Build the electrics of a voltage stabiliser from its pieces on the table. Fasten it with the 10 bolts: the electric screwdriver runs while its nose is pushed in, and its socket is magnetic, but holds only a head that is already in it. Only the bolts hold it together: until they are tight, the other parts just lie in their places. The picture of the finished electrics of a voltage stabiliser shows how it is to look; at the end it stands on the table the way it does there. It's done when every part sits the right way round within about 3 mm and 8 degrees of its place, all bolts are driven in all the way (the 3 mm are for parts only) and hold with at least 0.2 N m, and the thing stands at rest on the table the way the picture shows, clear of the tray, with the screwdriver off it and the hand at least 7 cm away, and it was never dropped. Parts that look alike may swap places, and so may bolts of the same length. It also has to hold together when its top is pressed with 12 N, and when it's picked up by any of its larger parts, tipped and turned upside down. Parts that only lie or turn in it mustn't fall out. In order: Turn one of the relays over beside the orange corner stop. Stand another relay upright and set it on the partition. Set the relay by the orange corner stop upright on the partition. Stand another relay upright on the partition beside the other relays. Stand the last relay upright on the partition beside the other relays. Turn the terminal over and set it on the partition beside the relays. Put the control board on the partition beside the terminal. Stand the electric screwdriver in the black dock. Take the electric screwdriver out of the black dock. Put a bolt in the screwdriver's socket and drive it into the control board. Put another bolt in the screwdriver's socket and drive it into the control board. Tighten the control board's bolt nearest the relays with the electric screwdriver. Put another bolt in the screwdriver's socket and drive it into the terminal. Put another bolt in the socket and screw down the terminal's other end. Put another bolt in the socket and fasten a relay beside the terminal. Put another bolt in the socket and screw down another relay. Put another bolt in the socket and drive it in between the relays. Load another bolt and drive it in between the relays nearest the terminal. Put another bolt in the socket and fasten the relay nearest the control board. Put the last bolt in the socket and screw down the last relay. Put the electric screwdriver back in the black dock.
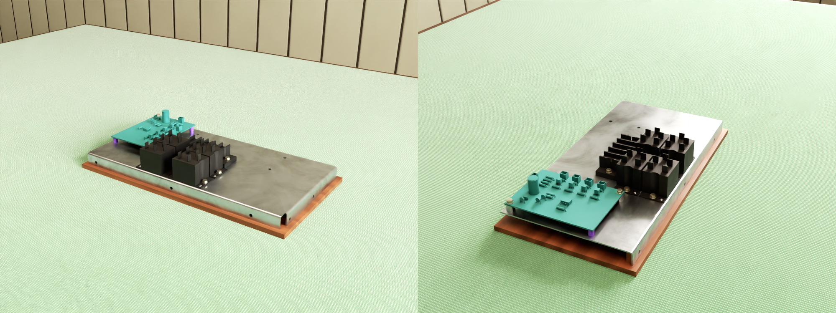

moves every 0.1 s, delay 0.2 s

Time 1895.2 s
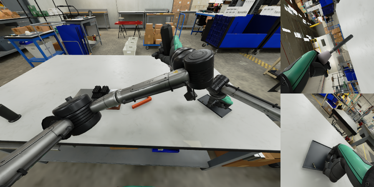C543 R608608338502600501598498521003t517534606i518559608m507544573r490541565l479539559e619555255 L520537348434529569433518428000t515438616i521453618m503471613r491464573l477464570e458557293 E502529

R500489499
R500492499
hold
hold
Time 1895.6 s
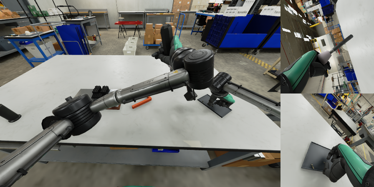C543 R608605338502600501598498521003t517534606i518560608m507544574r490540566l478539559e620554255 L520537348434529569433518428000t515438616i521453618m503471613r491464573l477464570e458557293 E502529

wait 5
R500499500
Rt500499500i500501500
R500499500500495500500t500498500i500502500
R500499499500487500500e507492491
R500499499500482500500
R500498500501481500500
